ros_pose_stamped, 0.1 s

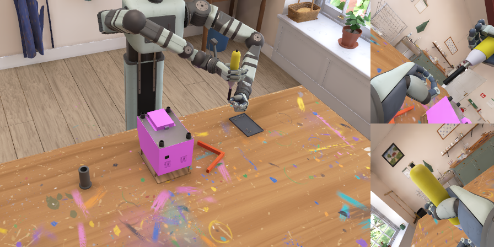R 598 186 391, 39 92 4, 92 -39 0, 0, tips 12 46 97, 18 40 104, 4 34 101, -10 36 100. L 586 154 234, 24 -95 21, -97 -24 0, 0, tips 15 -35 90, 16 -45 91, 6 -38 53, -8 -36 47. Base. Camera 1753 -579 1218, -71 32 -63, 37 93 7
right_pose: {position: {x: 0.5984, y: 0.1860, z: 0.3910}, orientation: {x: -0.579, y: -0.383, z: -0.598, w: 0.400}}
right_gripper: {position: 0.0000}
right_thumb: {thumb_x: 0.0118, thumb_y: 0.0460, thumb_z: 0.0974}
right_index: {index_x: 0.0176, index_y: 0.0396, index_z: 0.1037}
right_middle: {middle_x: 0.0039, middle_y: 0.0342, middle_z: 0.1013}
right_ring: {ring_x: -0.0097, ring_y: 0.0360, ring_z: 0.1004}
left_pose: {position: {x: 0.5862, y: 0.1536, z: 0.2336}, orientation: {x: 0.495, y: -0.388, z: 0.613, w: 0.478}}
left_gripper: {position: 0.0000}
left_thumb: {thumb_x: 0.0148, thumb_y: -0.0348, thumb_z: 0.0898}
left_index: {index_x: 0.0157, index_y: -0.0452, index_z: 0.0913}
left_middle: {middle_x: 0.0056, middle_y: -0.0377, middle_z: 0.0527}
left_ring: {ring_x: -0.0085, ring_y: -0.0358, ring_z: 0.0472}
base: {forward: 0.0000, left: 0.0000, turn_left: 0.000}

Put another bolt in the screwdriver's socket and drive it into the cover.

right_pose: {position: {x: 0.6004, y: 0.1936, z: 0.3910}, orientation: {x: -0.573, y: -0.393, z: -0.591, w: 0.411}}
right_gripper: {position: 0.0004}
right_thumb: {thumb_x: 0.0165, thumb_y: 0.0639, thumb_z: 0.0865}
right_index: {index_x: 0.0157, index_y: 0.0220, index_z: 0.0939}
right_middle: {middle_x: 0.0046, middle_y: 0.0316, middle_z: 0.0996}
right_ring: {ring_x: -0.0097, ring_y: 0.0345, ring_z: 0.0994}
left_pose: {position: {x: 0.5860, y: 0.1536, z: 0.2337}, orientation: {x: 0.496, y: -0.388, z: 0.612, w: 0.478}}
left_thumb: {thumb_x: 0.0143, thumb_y: -0.0387, thumb_z: 0.0878}
left_index: {index_x: 0.0168, index_y: -0.0398, index_z: 0.0879}
left_ring: {ring_x: -0.0084, ring_y: -0.0351, ring_z: 0.0474}
base: {forward: 0.0000, left: 0.0001, turn_left: 0.000}
